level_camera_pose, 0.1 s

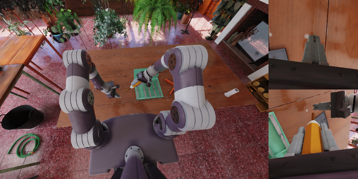R 6 578 376, -64 76 -8, -76 -64 -9, 35. L -151 740 354, 41 91 4, -1 5 -100, 2. Base. Camera 1571, 0 87 50, 100 0 0
R501644344436576492424436491035 L462685338541591504499505400002 B500500500

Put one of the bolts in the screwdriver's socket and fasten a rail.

R497650343436576492424435491025 L465683338542591504510500400000
